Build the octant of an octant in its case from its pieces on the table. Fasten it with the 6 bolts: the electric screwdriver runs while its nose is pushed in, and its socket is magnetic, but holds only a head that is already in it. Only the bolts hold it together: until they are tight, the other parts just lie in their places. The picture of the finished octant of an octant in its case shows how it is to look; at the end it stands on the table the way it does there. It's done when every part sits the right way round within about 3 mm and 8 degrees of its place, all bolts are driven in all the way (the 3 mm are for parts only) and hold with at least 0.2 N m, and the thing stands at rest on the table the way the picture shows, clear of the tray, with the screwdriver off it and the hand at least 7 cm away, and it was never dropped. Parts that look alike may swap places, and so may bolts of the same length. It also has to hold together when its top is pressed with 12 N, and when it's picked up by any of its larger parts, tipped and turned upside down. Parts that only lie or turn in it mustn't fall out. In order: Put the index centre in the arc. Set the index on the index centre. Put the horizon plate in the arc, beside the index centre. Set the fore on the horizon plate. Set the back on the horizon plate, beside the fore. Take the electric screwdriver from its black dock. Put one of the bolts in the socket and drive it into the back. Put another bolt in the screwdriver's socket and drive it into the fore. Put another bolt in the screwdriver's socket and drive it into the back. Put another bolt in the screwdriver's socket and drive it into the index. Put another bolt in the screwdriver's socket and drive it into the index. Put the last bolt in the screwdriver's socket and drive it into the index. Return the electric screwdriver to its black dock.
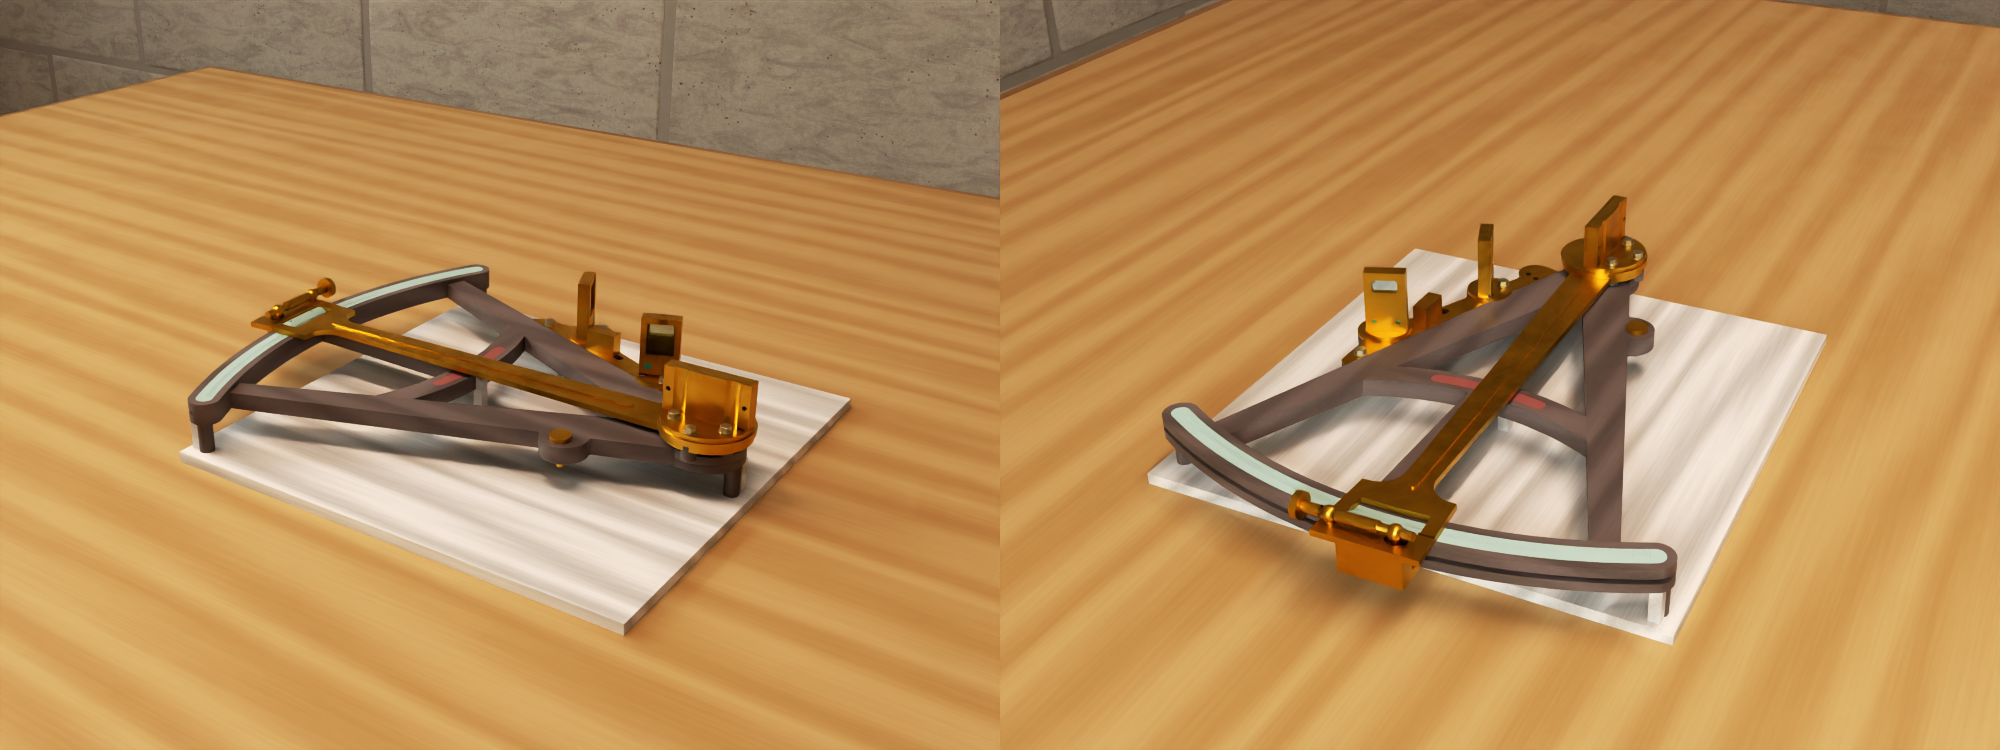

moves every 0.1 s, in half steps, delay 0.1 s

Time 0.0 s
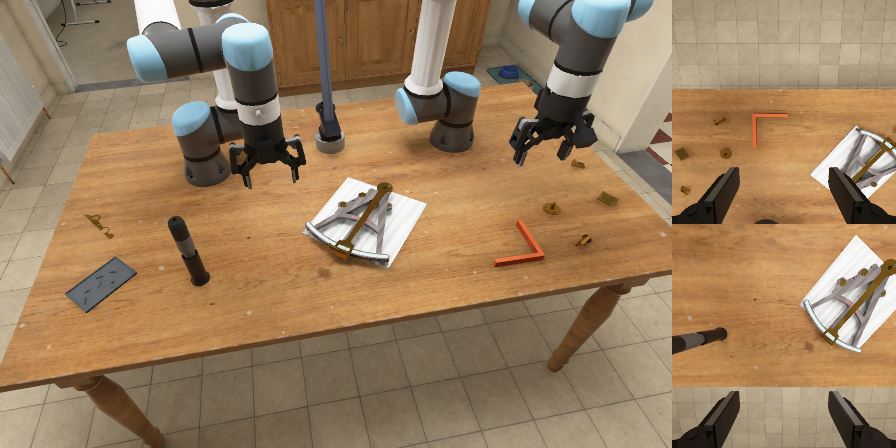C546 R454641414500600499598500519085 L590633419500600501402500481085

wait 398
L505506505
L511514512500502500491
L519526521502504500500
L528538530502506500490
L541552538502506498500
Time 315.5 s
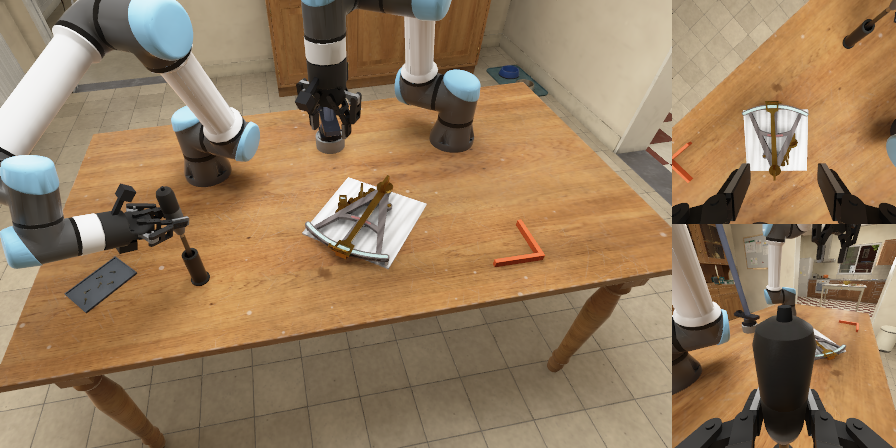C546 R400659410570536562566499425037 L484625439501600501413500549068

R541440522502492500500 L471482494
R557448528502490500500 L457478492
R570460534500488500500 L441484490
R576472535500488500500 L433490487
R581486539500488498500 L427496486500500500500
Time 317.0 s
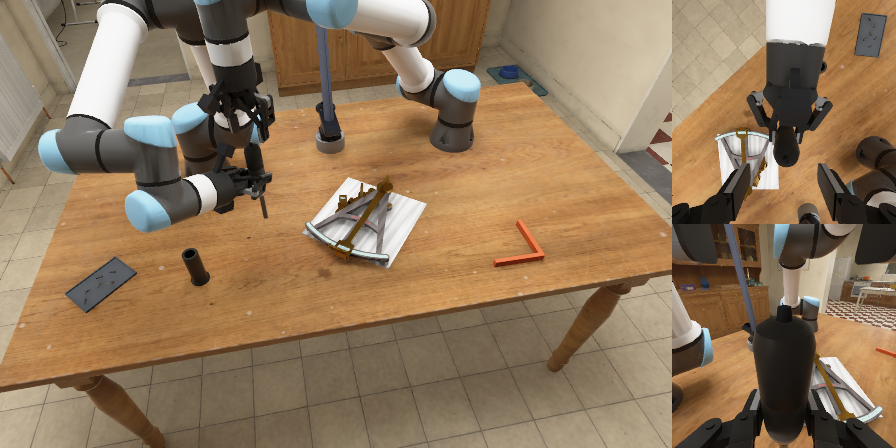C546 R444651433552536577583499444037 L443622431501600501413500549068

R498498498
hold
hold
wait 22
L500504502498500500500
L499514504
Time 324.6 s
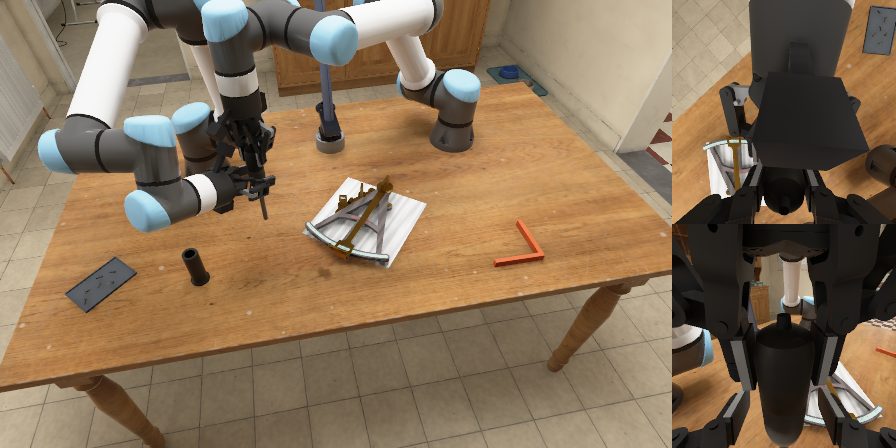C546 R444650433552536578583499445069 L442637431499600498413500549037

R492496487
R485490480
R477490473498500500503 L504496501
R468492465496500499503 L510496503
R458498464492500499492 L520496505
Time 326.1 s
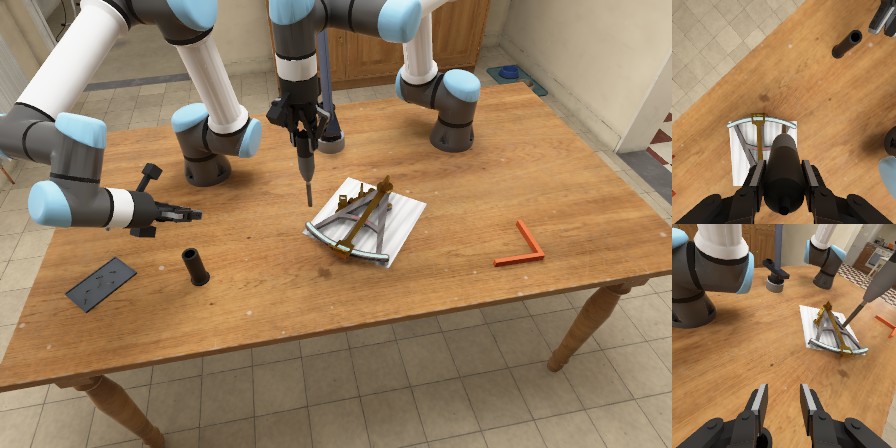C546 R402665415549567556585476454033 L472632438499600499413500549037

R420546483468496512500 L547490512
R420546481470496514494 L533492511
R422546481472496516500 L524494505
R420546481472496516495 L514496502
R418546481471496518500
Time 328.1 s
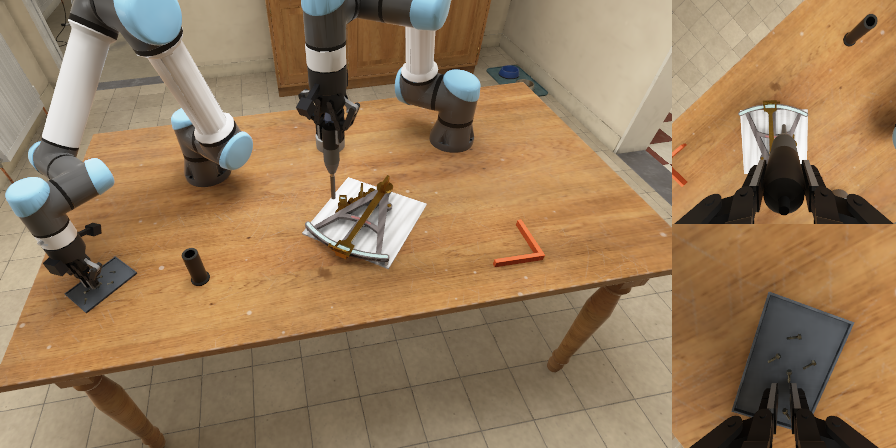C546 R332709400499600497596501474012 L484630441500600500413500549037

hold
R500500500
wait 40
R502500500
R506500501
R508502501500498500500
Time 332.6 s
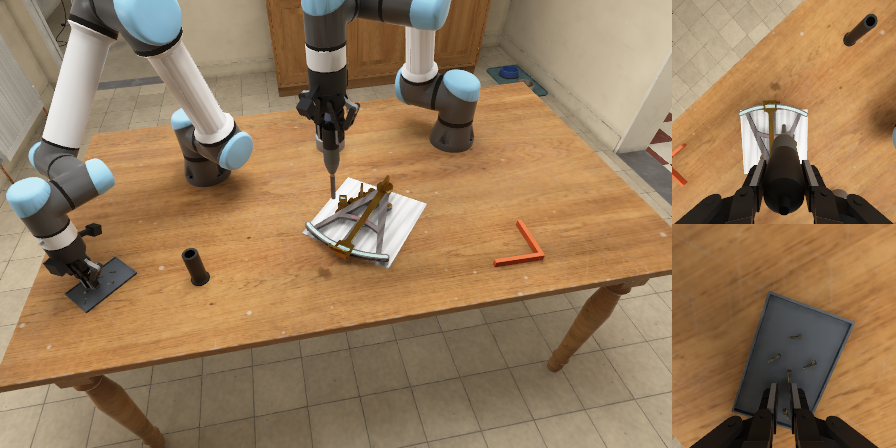C546 R332709400499600497596501474012 L484630441500600500413500549037

R508502501
R506504501
R502506498
R500508500
R500506500
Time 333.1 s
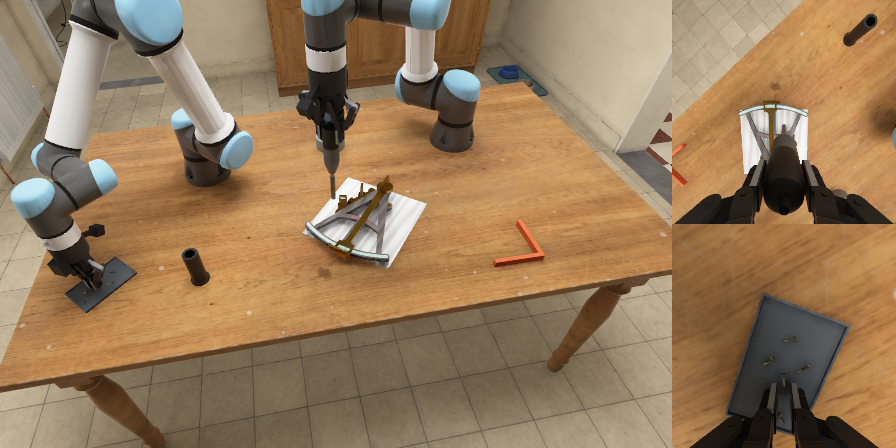C546 R333710400499600497597501475012 L484630441500600500413500549037

R500506500
R500508500
R500508500
R500508500
R500500500
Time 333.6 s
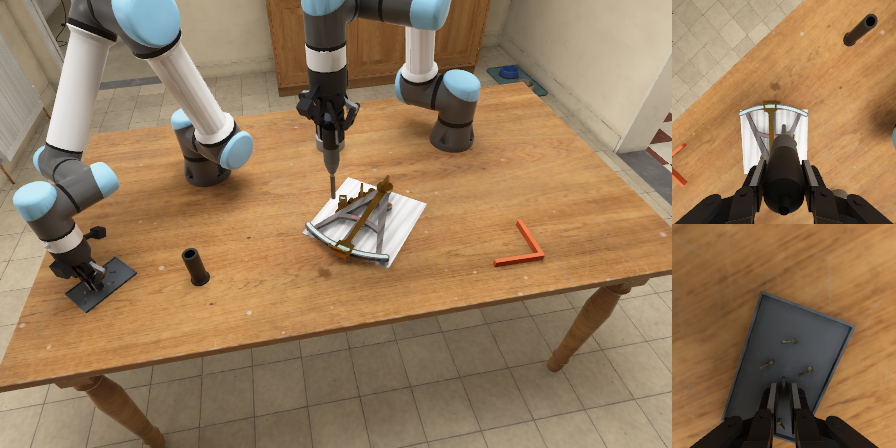C546 R333712400499600497597501475012 L484630441500600500413500549037

hold
hold
hold
hold
hold
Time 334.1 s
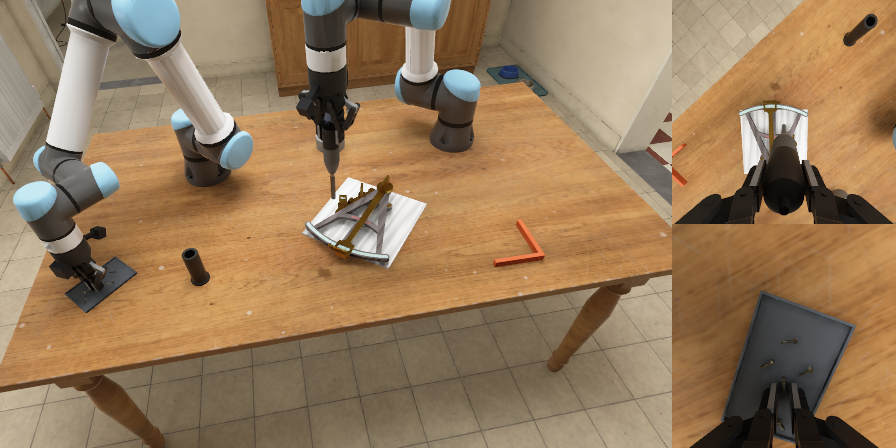C546 R333712400499600497597501475012 L484630441500600500413500549037

R500500500500500500488
hold
hold
hold
hold
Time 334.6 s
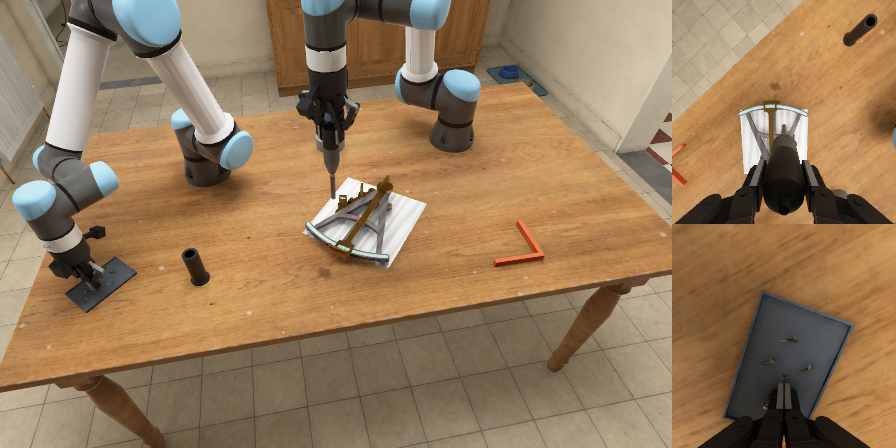C546 R333711400498600497597501475000 L484630441500600500413500549037

hold
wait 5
R500504500500500500514
R500504500500500500506
hold
hold
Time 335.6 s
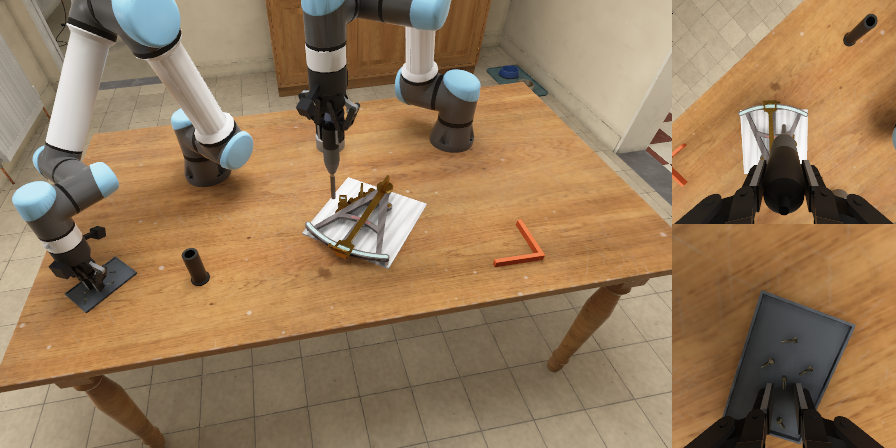C546 R333712400498600497597501474014 L484630441500600500413500549037

hold
R502498502
R502492502
R500486500
R498484498
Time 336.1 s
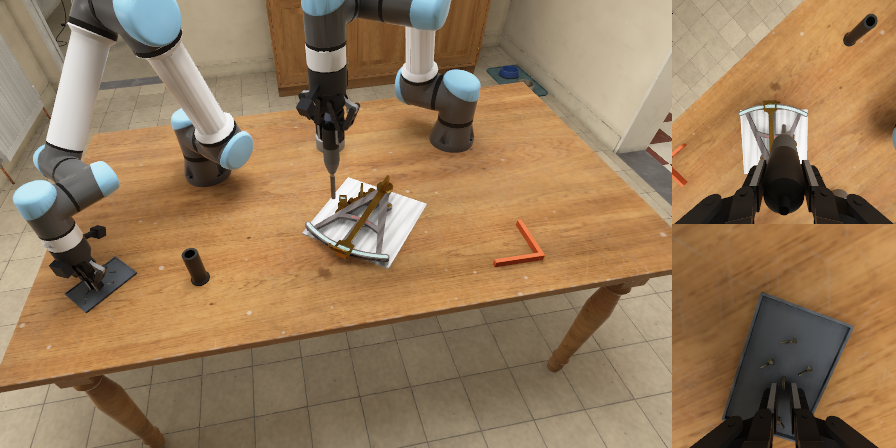C546 R333711401498600497597501475012 L484630441500600500413500549037

R498488500
hold
hold
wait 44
R500502498
R500508498500502500500
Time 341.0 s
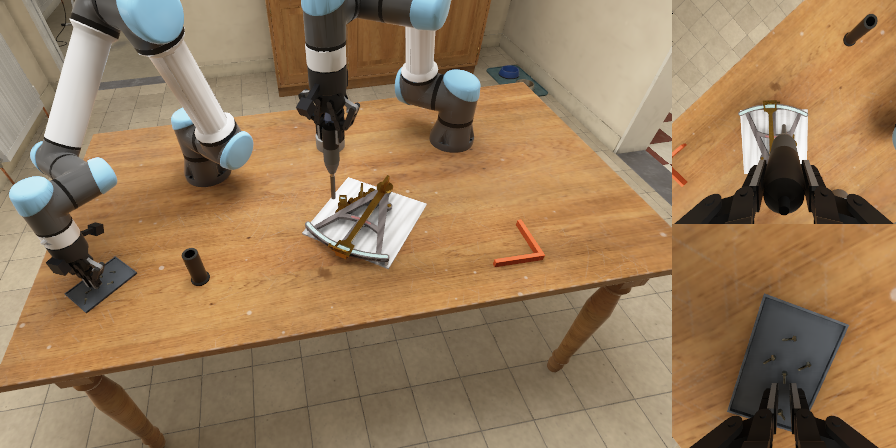C546 R333709400498600497597501475012 L484630441500600500413500549037

R502512498500504500500
R502510500
R500506500
R498506500
R500506500
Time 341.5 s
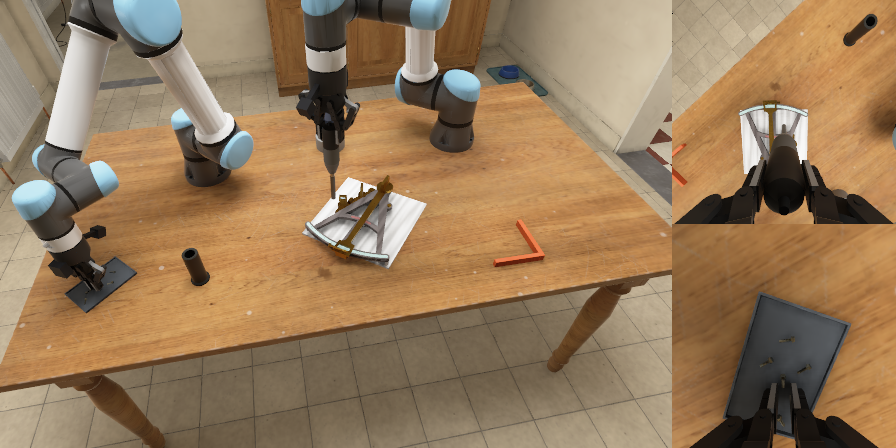C546 R333711400498600497596501473012 L484630441500600500413500549037

R500508500
R500500500
hold
hold
hold
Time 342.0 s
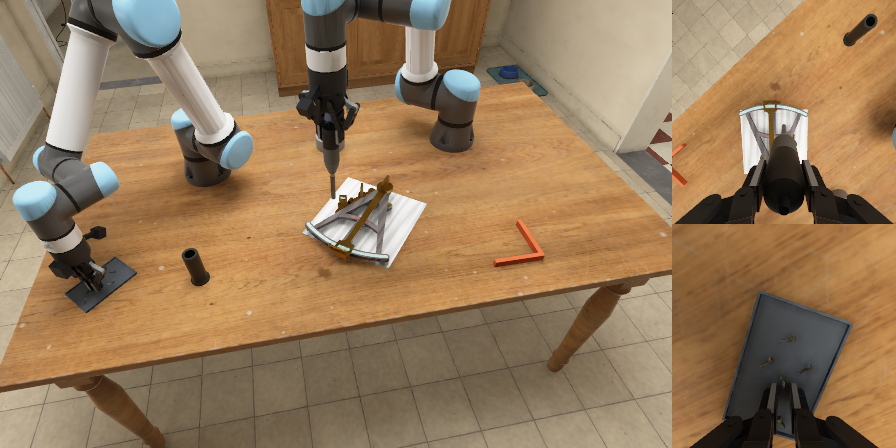C546 R333711400498600497596501473012 L484630441500600500413500549037

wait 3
R500496500
R500492500
R500488500
R500486500
R500490500
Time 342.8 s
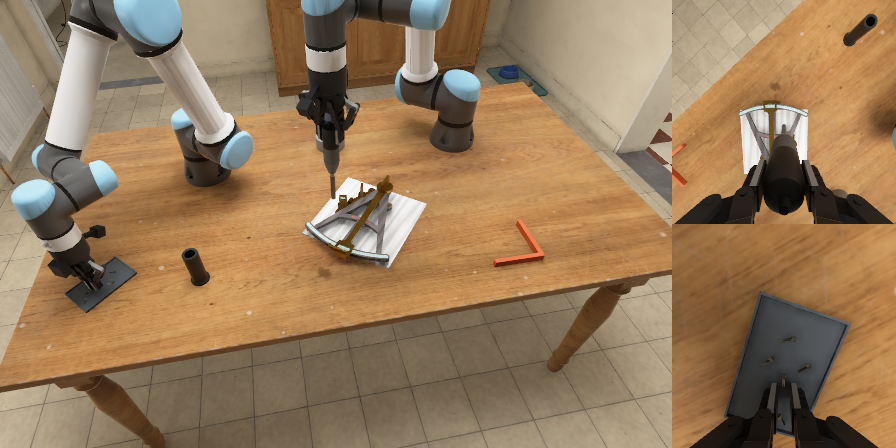C546 R333710400498600497596501473012 L484630441500600500413500549037

hold
hold
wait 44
R500506500
R500510500
R500510500
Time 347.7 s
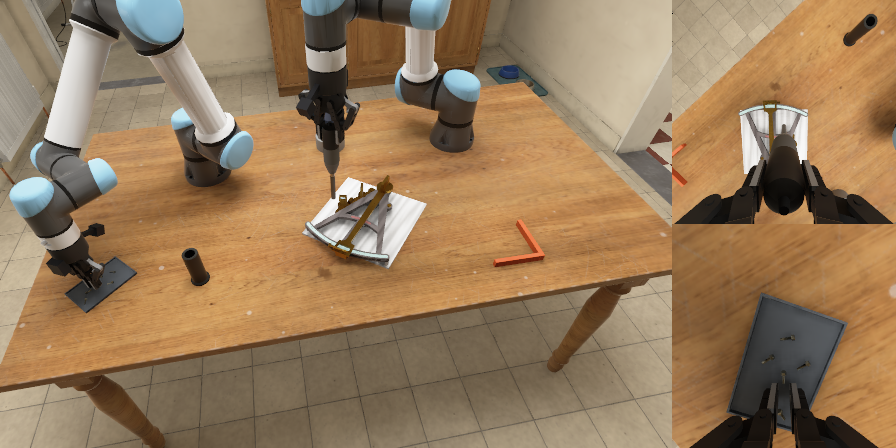C546 R333709400498600497596501473012 L484630441500600500413500549037

R500508500
R500508500
R500506500
R500506500
R500500500
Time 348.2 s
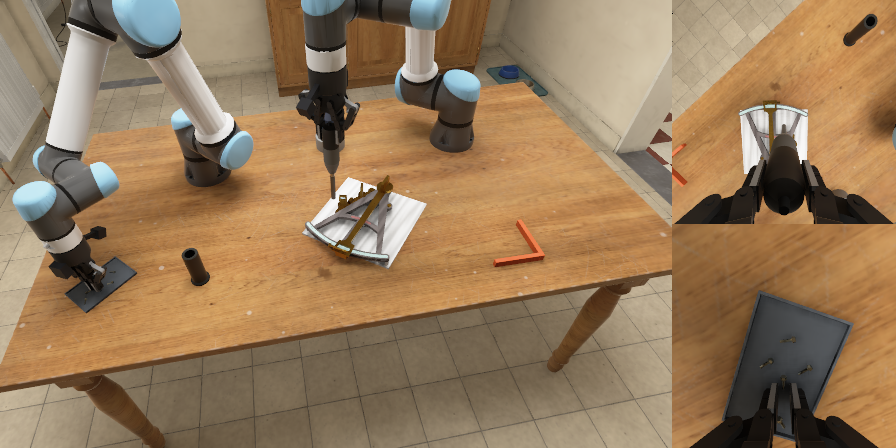C546 R333712400498600497596501473012 L484630441500600500413500549037

hold
hold
hold
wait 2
R500498500
R500494500
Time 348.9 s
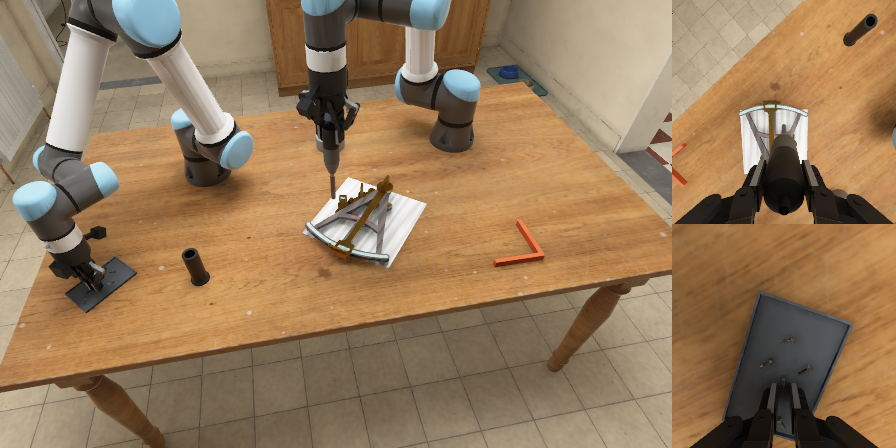C546 R333712400498600497596501473012 L484630441500600500413500549037

R500488500
R500486500
R500488500
hold
hold
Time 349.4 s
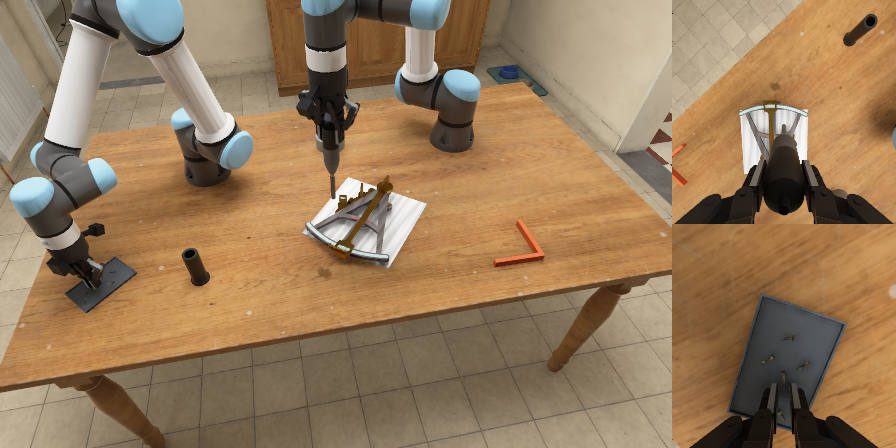C546 R333709400498600497596501473012 L484630441500600500413500549037

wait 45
R500504500
R500508500
R500510500
R500508500
R500508500
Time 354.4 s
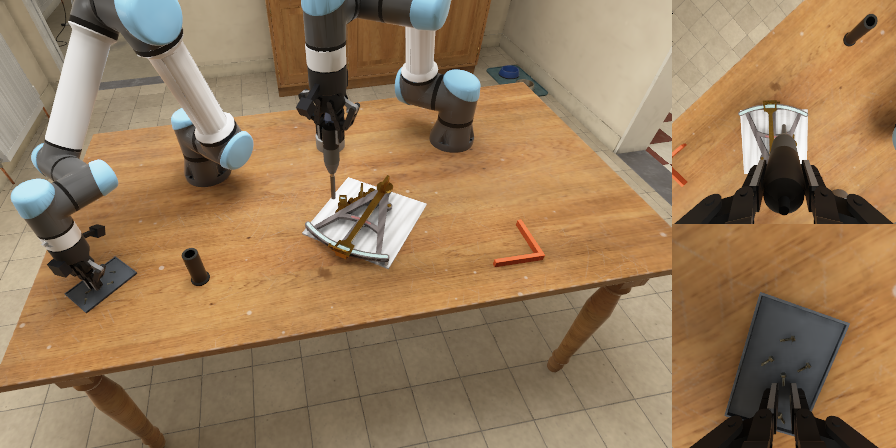C546 R333710400498600497596501473012 L484630441500600500413500549037

R500508500
R500508500
R500506500
R500500500
hold
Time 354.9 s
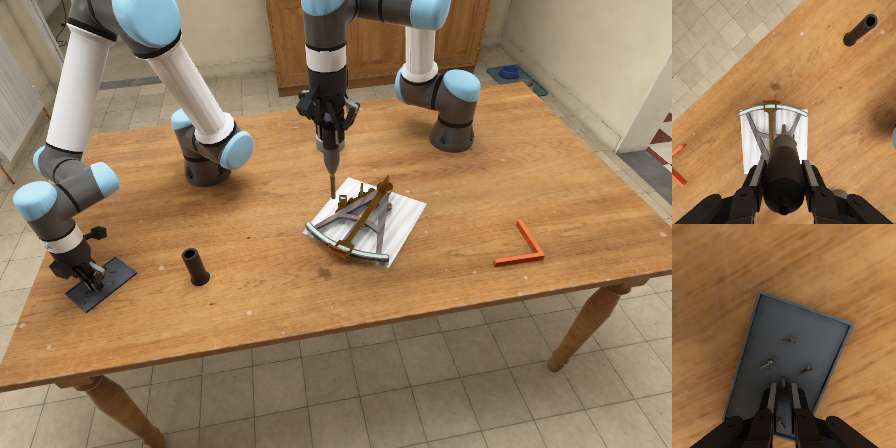C546 R333712400498600497596501473012 L484630441500600500413500549037

R500500500
hold
hold
hold
R500496500
R500492500
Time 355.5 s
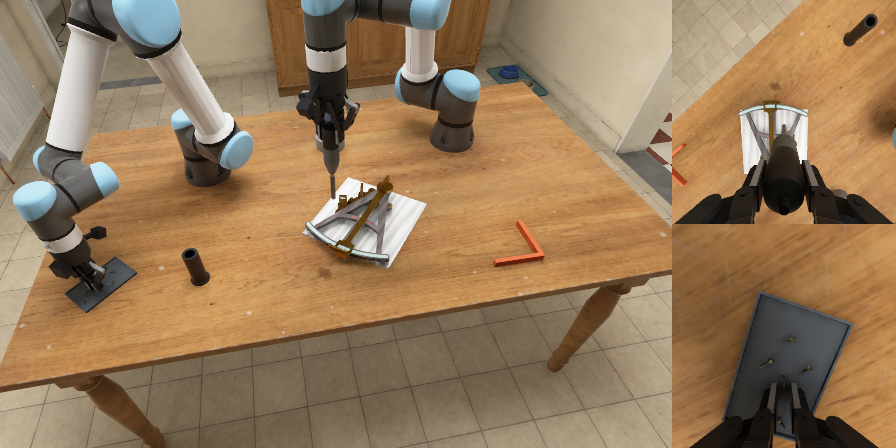C546 R333711400498600497596501473012 L484630441500600500413500549037

R500488500
R500486500
R500490500
hold
hold
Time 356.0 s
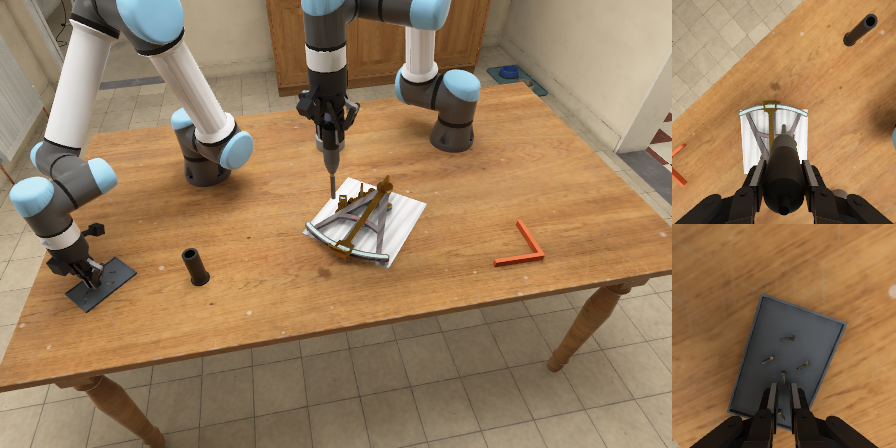C546 R333709400498600497596501473012 L484630441500600500413500549037

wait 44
R500504500
R500508500
R500510500
R500508500
R500508500
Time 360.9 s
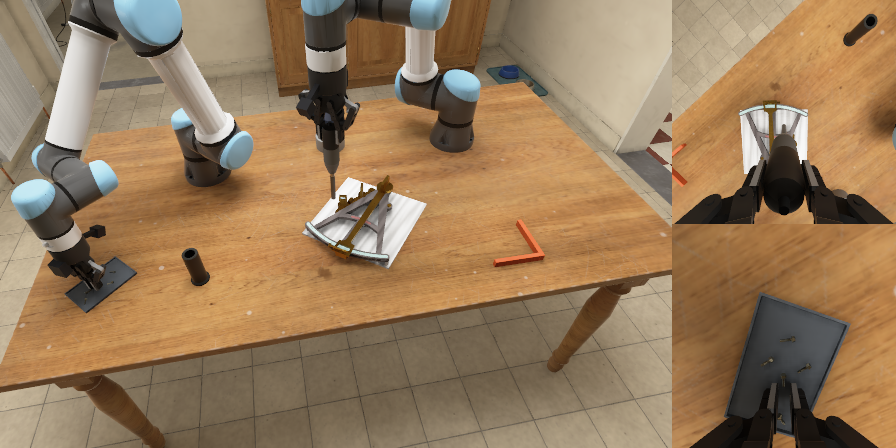C546 R333711400499600497596501473012 L484630441500600500413500549037

R500508500
R500506500
R500500500
hold
hold
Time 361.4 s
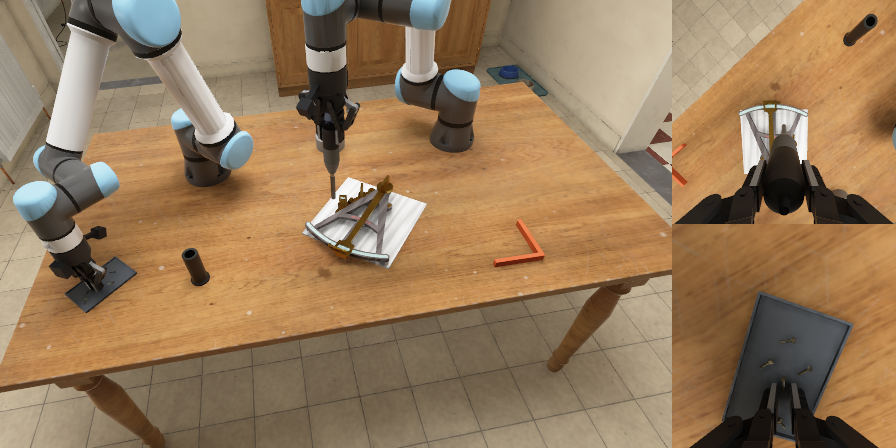C546 R333712400498600497596501473012 L484630441500600500413500549037

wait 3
R500498500
R500494500
R500490500
R500488500
R500488500
R500492500
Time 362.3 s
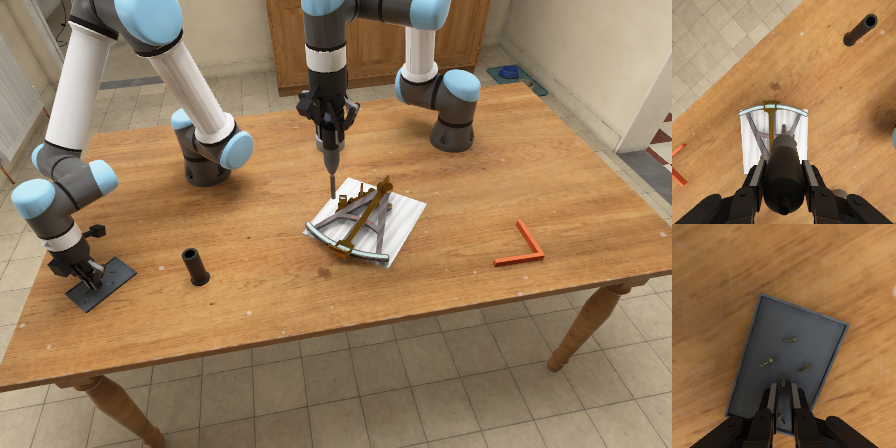C546 R333710400498600497596501473012 L484630441500600500413500549037

hold
hold
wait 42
R500502500
R498506500
R498510500
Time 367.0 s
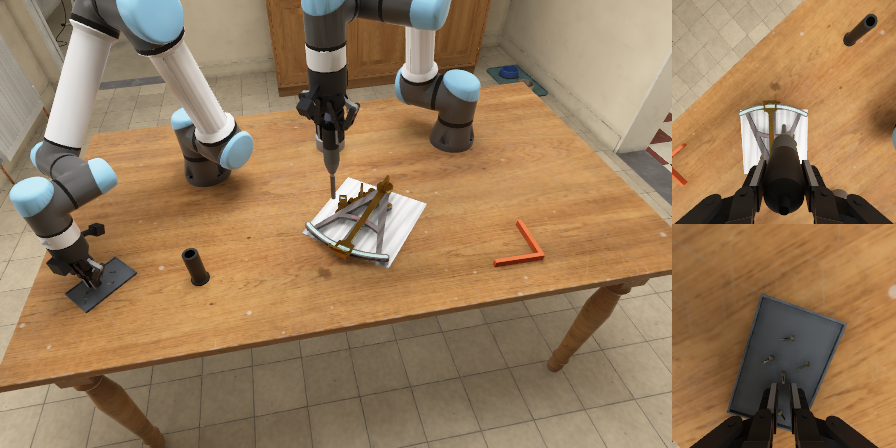C546 R333709400498600497596501473012 L484630441500600500413500549037

R500510500
R500508500
R500508500
R500508500
R500506500
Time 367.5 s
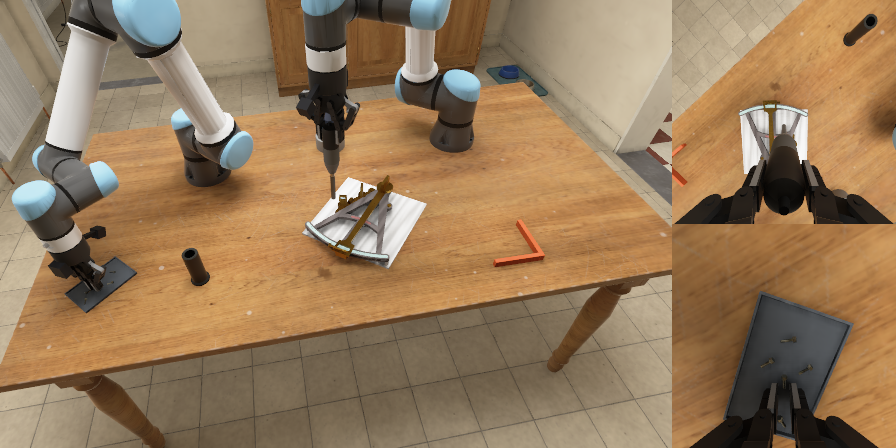C546 R333711400498600497596501473012 L484630441500600500413500549037

R500500500
hold
R500500500
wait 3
R500498500
R500492500
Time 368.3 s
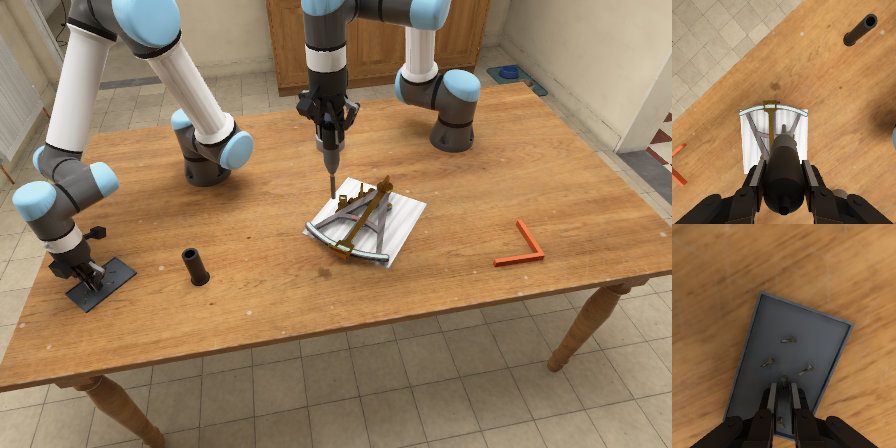C546 R333712400498600497596501473012 L484630441500600500413500549037

R500488500
R500488500
R500490500
R500494500
hold
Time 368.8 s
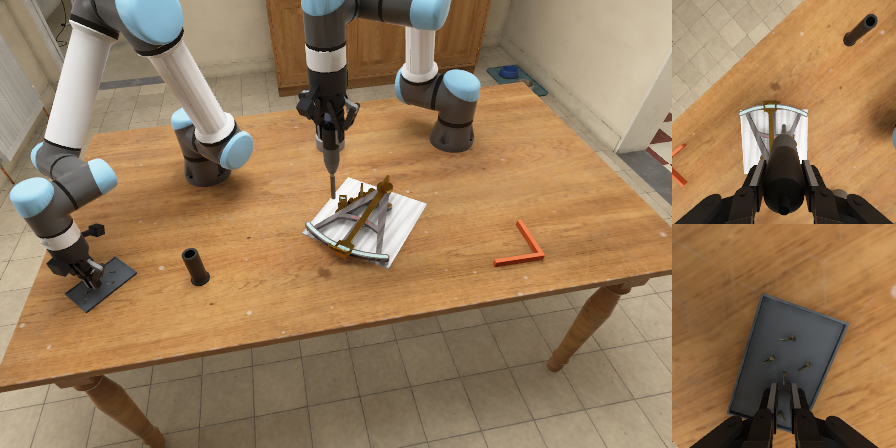C546 R333709400498600497596501473012 L484630441500600500413500549037

hold
hold
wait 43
R500500500494500501500
R500500500487500504500
R502502500483500504500
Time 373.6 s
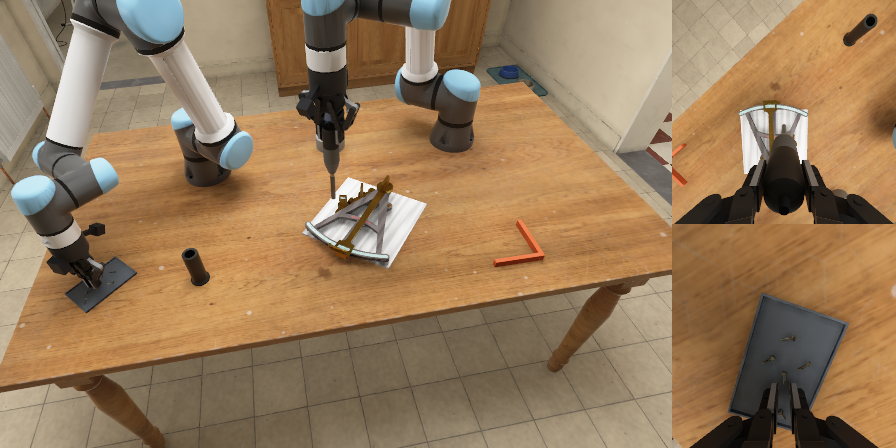C546 R333709400498600494596501473012 L484630441500600500413500549037

R502504502483500504500
R500504502489500505500
R500504500
R500506500498500500500
R500506500
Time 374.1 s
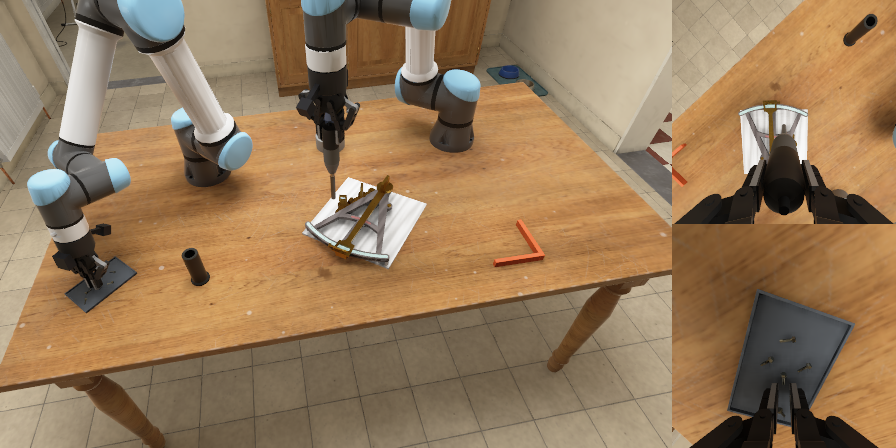C546 R333710401495599485596501473012 L484630441500600500413500549037

R500508500
R500508500
R500508500
R500506500
R500508500
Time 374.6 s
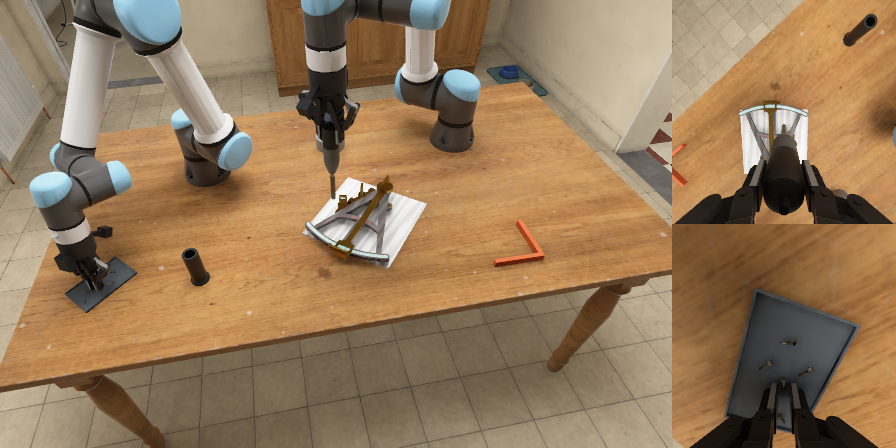C546 R333712401495599484596501473012 L484630441500600500413500549037

R500500500
hold
hold
hold
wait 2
R500500500500500500488
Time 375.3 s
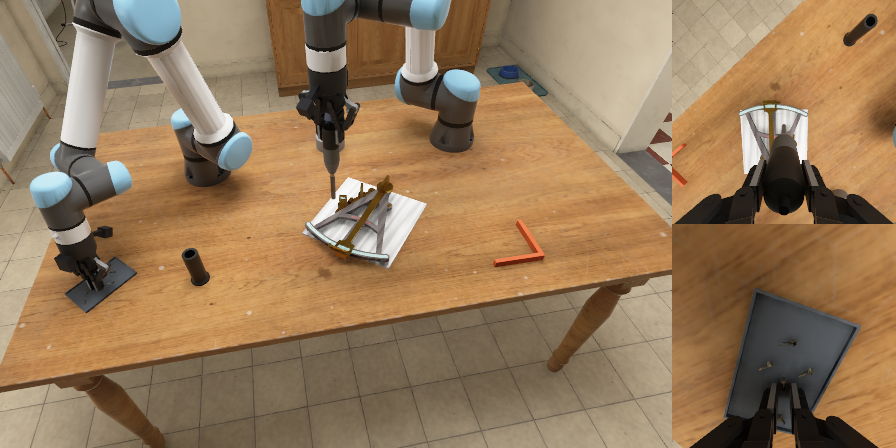C546 R333712401495599484596501473012 L484630441500600500413500549037

hold
hold
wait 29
R500498500 L498498500
R500492500 L490496501
R502486500500500498500 L478496501500498500500
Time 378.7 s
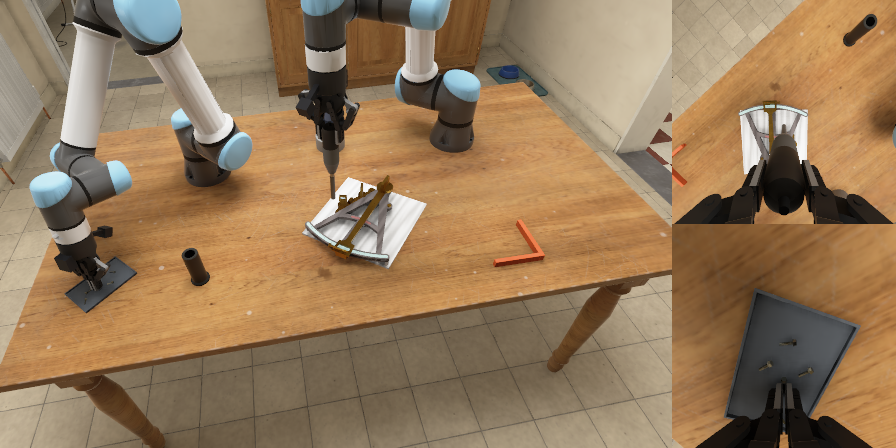C546 R333712401495599484596501473002 L484630441500600500413500549037

R512480504503502494500 L462494501500496500500
R525476509505504491500 L444494498500496500500
R542472518508506483500 L426496496500494500500
R557472524511508475500 L410496496500492500500
R575474530514512468500 L404496497500492500500
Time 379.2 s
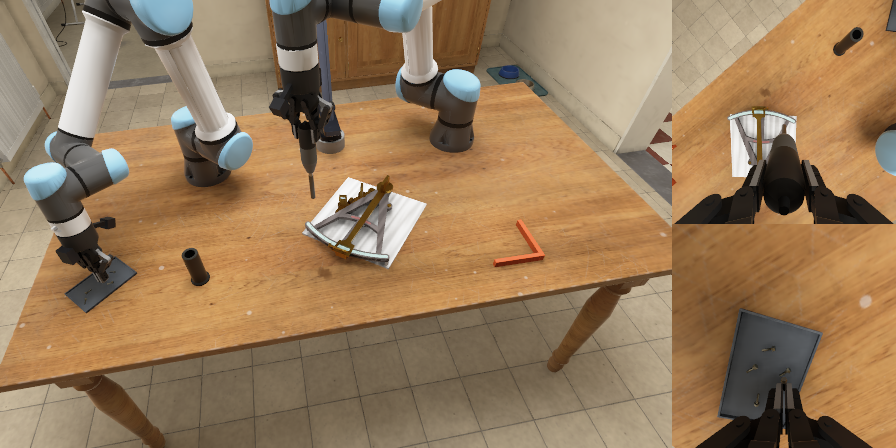C546 R341705404504599488595493469002 L469629440501600500411501545037

R586476534519516464500 L403496499500494502500
R590478536521518463500 L401494499500494502500
R590482538524518461500 L407496499500492502500
R590482538525520461500 L421502499
R590482538525520463500 L437506500500496500500
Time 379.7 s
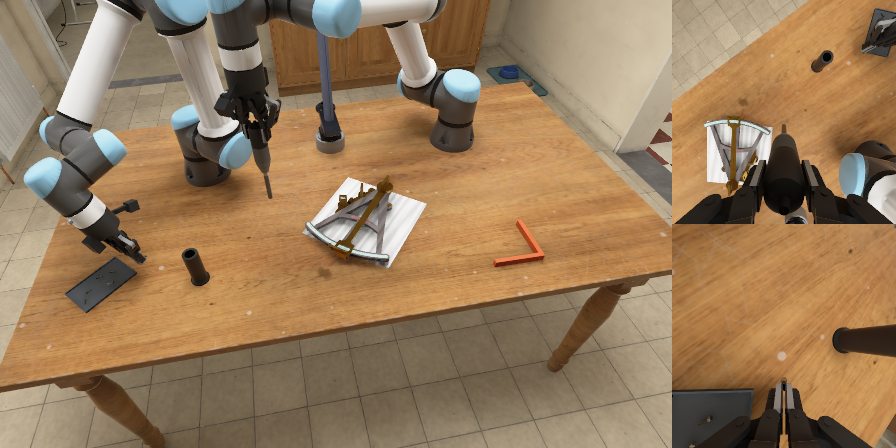C546 R364700413535594503582471451002 L442629440501600500408501538037

R590482538527518465500 L454508500500496500500
R592482539529518466500 L466510499
R592478537531518466500 L482510498502498502500
R590478536533516466500 L494508499
R588478536535516468500
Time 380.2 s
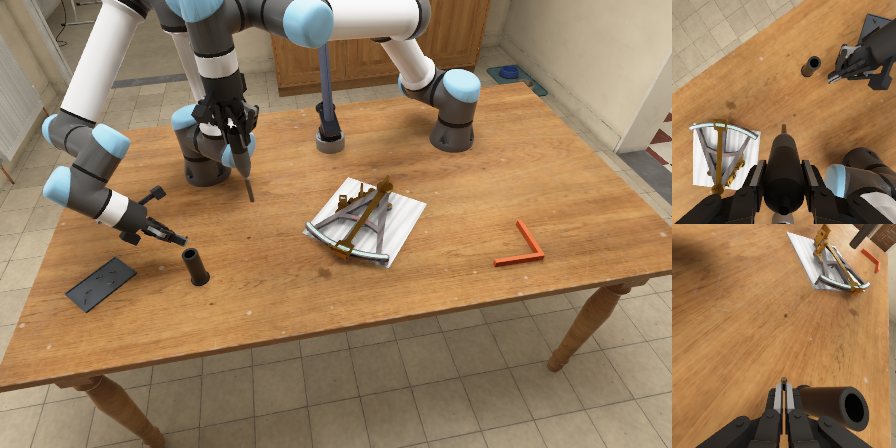C546 R389695424563576516561464430002 L433632440500600501407500536037

R590480538536516471500
R590482536538514473500
R588482536540510475500
R588482536539510477500
R582484533539510481500
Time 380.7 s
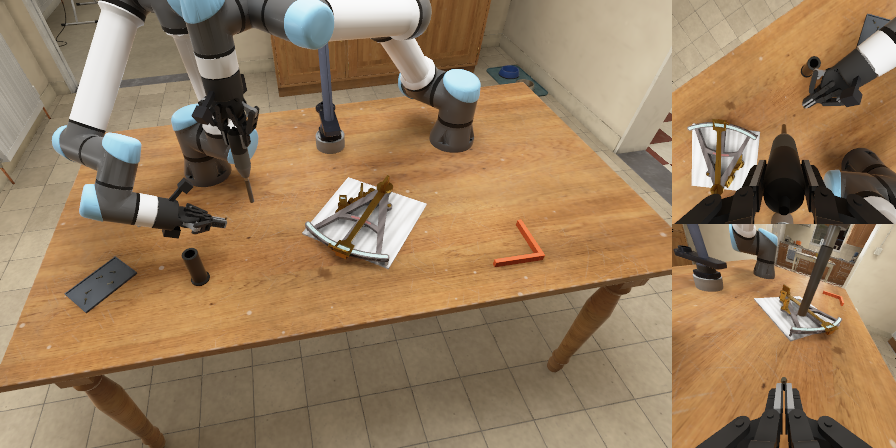C546 R414689434581550530544480413002 L433632440500600501407500536037

R569486530534510484500
R553488523526508487500
R534492515517506490500
R519494507511504493500
R508496503506502497500
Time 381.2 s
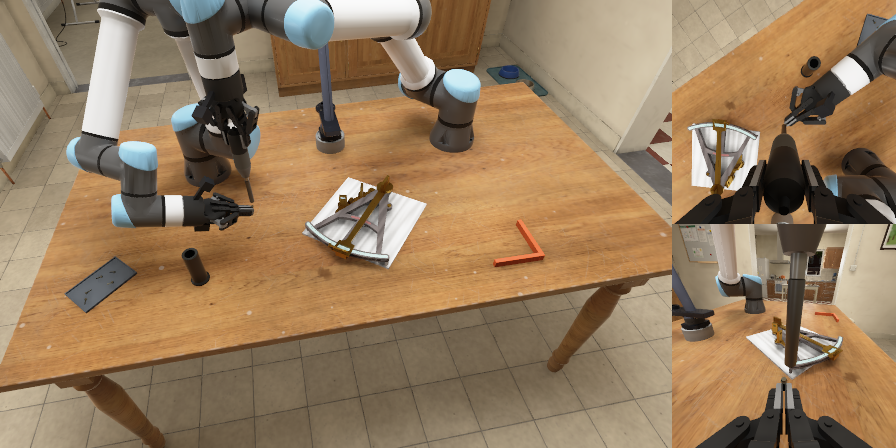C546 R429686441588533534537498407002 L433632440500600501407500536037

R502500500
hold
hold
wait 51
L500500502
L499504506
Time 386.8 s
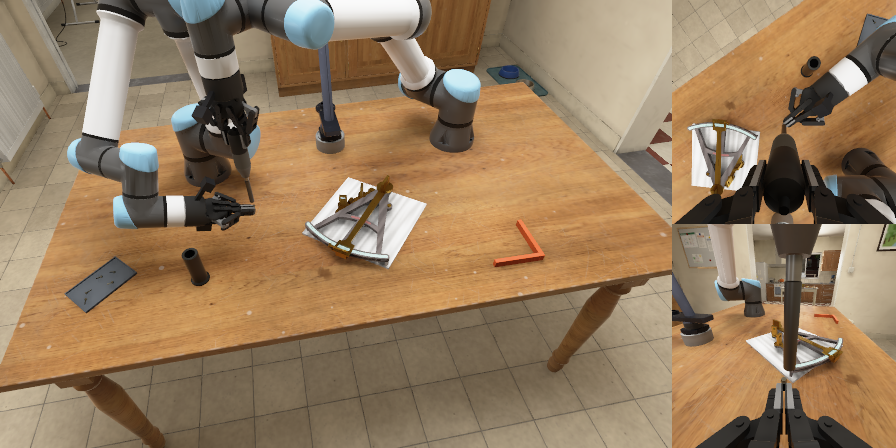C546 R430686441589531534536499407002 L433632440500600501407500536037

L501508508
L501508504
L500508502
R500498500 L500508500
L500508500
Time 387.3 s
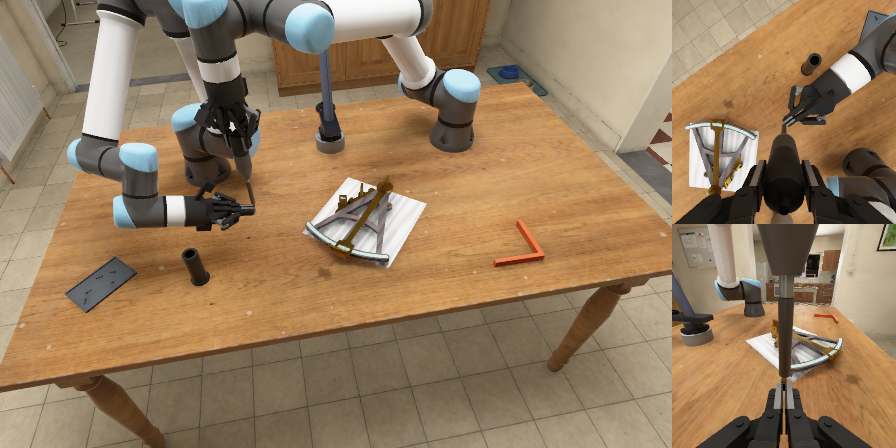C546 R430686441589531534536499407002 L433635441500600501407500536037

hold
hold
hold
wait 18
L500500502
L500502502500488500500
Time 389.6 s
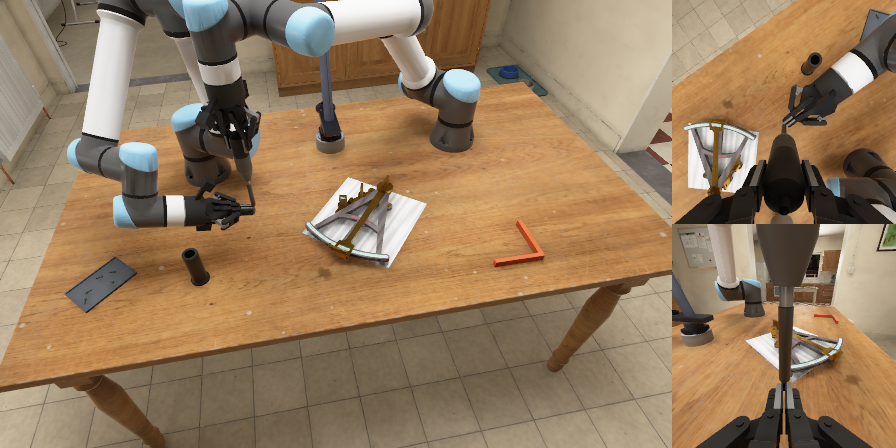C546 R430686441589531534536499407002 L433636441500600501407500536037

L500500502500472500500
L500498500500464500500
L500498500500464500500
L500498500500464500500
L500498500500464500500
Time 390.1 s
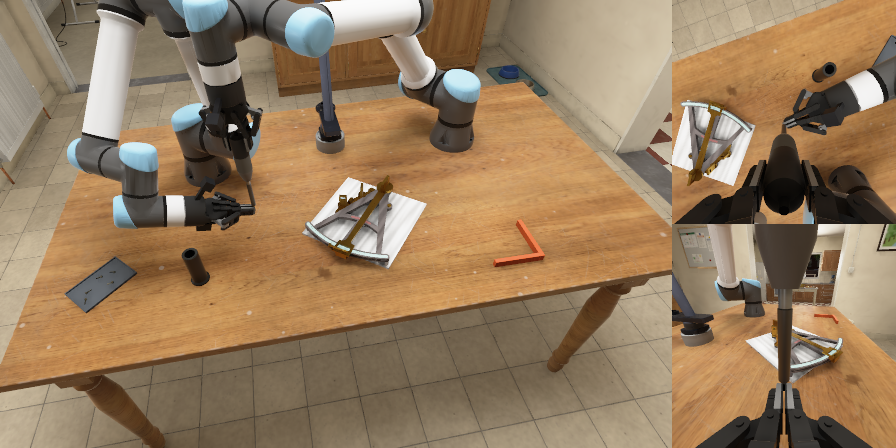C546 R430686441589531534536499407002 L433636441500600500400500509037

L500498500500464500500
L500498500500464500500
L500498500500466500500
L502498500500466500500
L502498500500464500500
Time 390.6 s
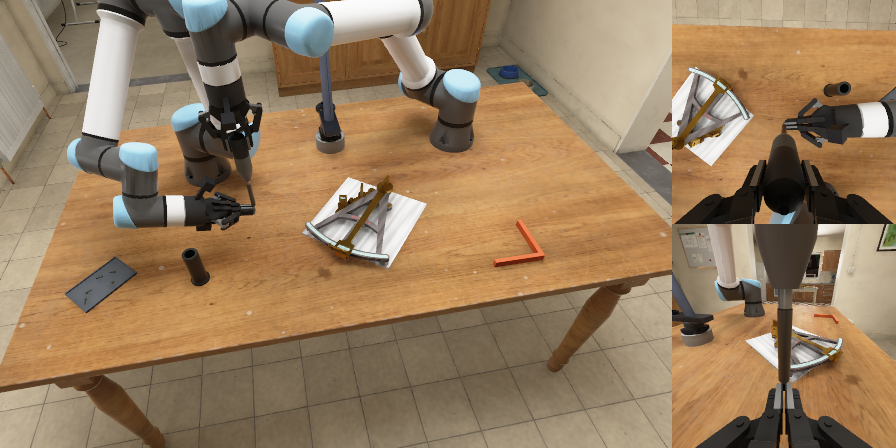C546 R430686441589531534536499407002 L433636441500600500403501475037

L502498500500464500500
L500498500500464500500
L500498500500464500500
L500498500500464500500
L500498500500464500500
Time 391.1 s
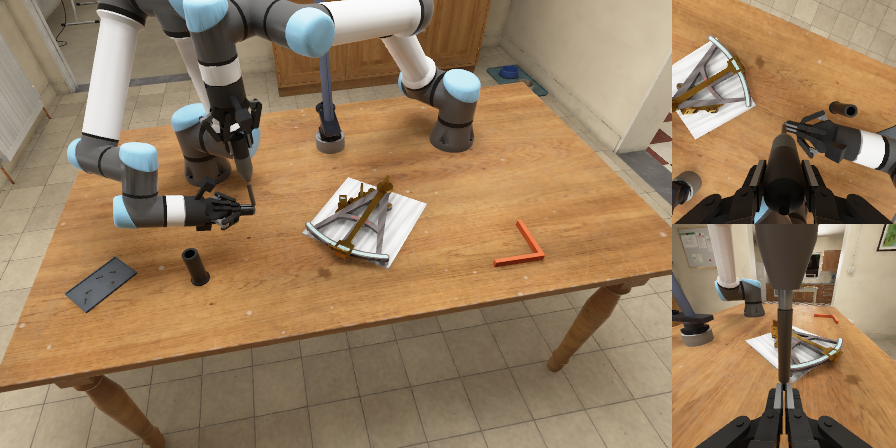C546 R430686441589531534536499407002 L433636441500600500418500443037

L500498502500464500500
L500498502500464500500
L500498502500476500500
hold
hold
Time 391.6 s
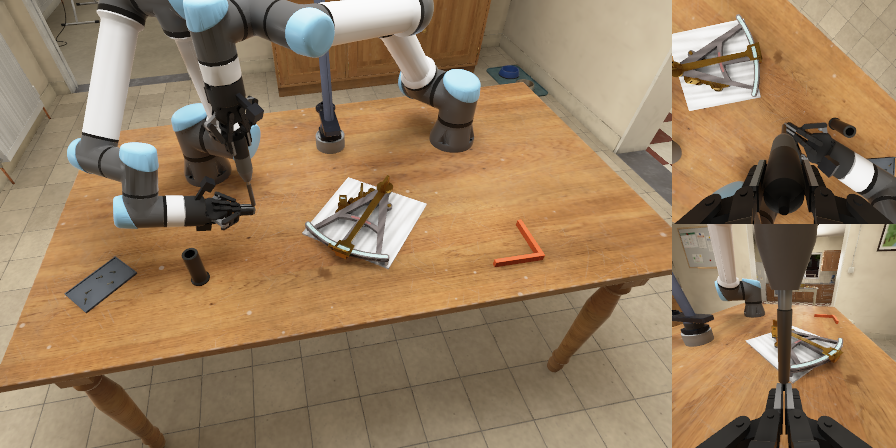C546 R430686441589531534536499407002 L433636442500600500437500422037

hold
L500500500
hold
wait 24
R500502500500500500514
R500502500500500500508
